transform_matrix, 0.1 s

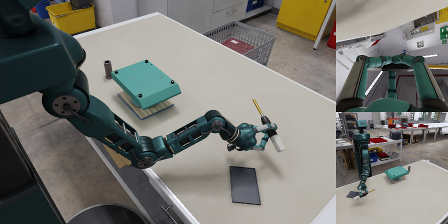R 676 -258 112, 95 -26 -18, 31 60 74, 16, tips 0 -8 143, 6 4 144, -29 17 153. Base. Camera -33 -556 813, 46 59 -67, 79 -61 1
matrix: 0.079 0.308 0.948 0.676 0.756 0.602 -0.259 -0.258 -0.650 0.737 -0.185 0.112; gripper: 0.016; thumb: 0.000 -0.008 0.143; index: 0.006 0.004 0.144; middle: -0.029 0.017 0.153
base: 0.000 0.000 0.000

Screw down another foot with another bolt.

matrix: 0.186 0.280 0.942 0.676 0.813 0.495 -0.307 -0.256 -0.552 0.823 -0.136 0.111; gripper: 0.001; thumb: 0.000 -0.004 0.141; index: -0.007 -0.003 0.134; middle: 0.010 -0.005 0.129
